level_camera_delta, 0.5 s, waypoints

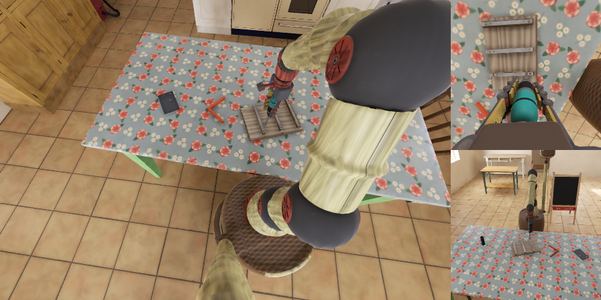R 210 663 497, 0 100 3, 22 3 -98, 34. Base. Camera 1623, 0 91 41, 100 0 0

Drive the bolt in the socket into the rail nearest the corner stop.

R495514501500500500466 B500500500
